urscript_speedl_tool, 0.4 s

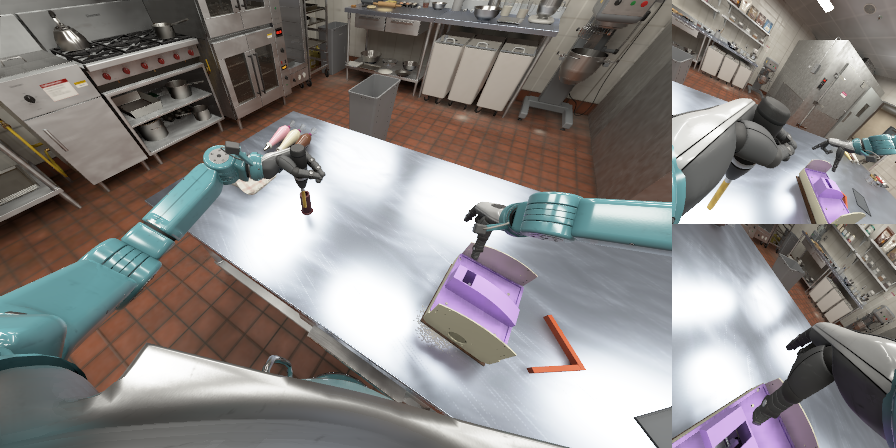R 347 465 337, 0 100 0, 19 0 98, 71, tips 15 -12 123, 15 106 124, 7 43 74. L -38 339 422, 85 22 -48, -50 6 -86, 0, tips 15 -44 122, 21 -47 124, 5 -39 121. Base. Head 11 51. Camera 675, 0 78 63, 100 0 0

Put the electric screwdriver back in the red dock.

speedl(in_tool([0.000, 0.000, 0.000, 0.00, 0.00, 0.00]), a=5) # right
rq_move(65) # right
set_thumb([0.000, 0.000, 0.000]) # right
set_index([0.000, 0.000, 0.000]) # right
set_middle([0.000, 0.000, 0.000]) # right
speedl(in_tool([0.000, 0.000, 0.000, 0.00, 0.00, 0.00]), a=5) # left
rq_move(255) # left
set_thumb([0.000, 0.000, 0.000]) # left
set_index([0.000, 0.000, 0.000]) # left
set_middle([0.000, 0.000, 0.000]) # left
set_base([0.058, 0.154, 0.000])
set_head([0.00, 0.00])
